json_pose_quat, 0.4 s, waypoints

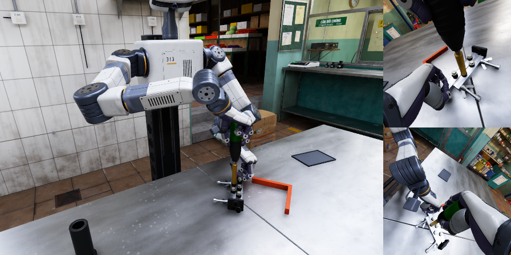R 543 -40 180, -9 4 -100, 18 98 3, 28, tips 16 27 124, 25 67 125, 6 73 126, -10 43 56, -22 41 50. L 526 13 10, 10 -26 -96, -95 -31 -2, 0, tips 18 -44 101, 20 -51 104, 7 -45 62, -10 -43 56, -21 -41 51. Camera 1041 -486 474, -81 48 -35, 51 86 -2
{"right": {"position": [0.543, -0.040, 0.180], "rotation": [0.045, -0.089, -0.995, -0.018], "gripper": 0.028, "thumb": [0.016, 0.027, 0.124], "index": [0.025, 0.067, 0.125], "middle": [0.006, 0.073, 0.126], "ring": [-0.010, 0.043, 0.056], "little": [-0.022, 0.041, 0.050]}, "left": {"position": [0.526, 0.013, 0.010], "rotation": [0.074, 0.802, -0.581, 0.118], "gripper": 0.000, "thumb": [0.018, -0.044, 0.101], "index": [0.020, -0.051, 0.104], "middle": [0.007, -0.045, 0.062], "ring": [-0.010, -0.043, 0.056], "little": [-0.021, -0.041, 0.051]}}

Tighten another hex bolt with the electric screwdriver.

{"right": {"position": [0.546, -0.040, 0.178], "rotation": [0.048, -0.088, -0.995, -0.020], "gripper": 0.047, "thumb": [0.015, 0.016, 0.125], "index": [0.023, 0.078, 0.125], "middle": [0.006, 0.078, 0.126], "ring": [-0.009, 0.039, 0.066], "little": [-0.022, 0.039, 0.057]}, "left": {"position": [0.523, 0.014, -0.008], "rotation": [0.077, 0.804, -0.580, 0.108], "thumb": [0.018, -0.046, 0.103], "index": [0.020, -0.047, 0.105], "middle": [0.007, -0.045, 0.063]}}
